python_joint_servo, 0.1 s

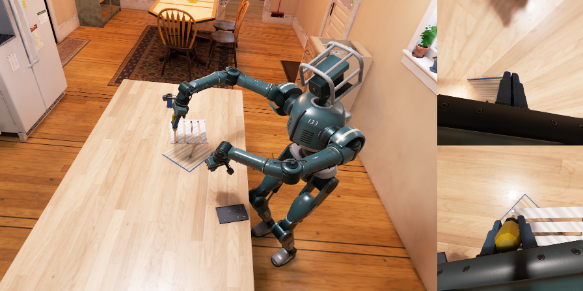R joints 106 47 -106 65 -86 76 -153, 620 -389 265, 29 -6 -96, -18 -98 0, 28. L joints 85 2 -92 62 -82 66 -33, 527 -105 151, 0 -38 -93, 100 0 0, 2. Torso joints 384. Base. Camera 1070 781 1180, -41 -65 -64, -88 47 9
right.servo_j([1.850, 0.824, -1.855, 1.135, -1.509, 1.319, -2.662])
right.gripper.move(0.028)
left.servo_j([1.478, 0.040, -1.612, 1.082, -1.423, 1.154, -0.584])
left.gripper.move(0.002)
torso.move(0.384)
base.move(0.000, 0.000, 0.000)

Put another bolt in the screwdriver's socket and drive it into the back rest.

right.servo_j([1.862, 0.865, -1.870, 1.236, -1.563, 1.277, -2.595])
right.gripper.move(0.015)
left.servo_j([1.478, 0.038, -1.612, 1.077, -1.422, 1.156, -0.586])
left.gripper.move(0.000)
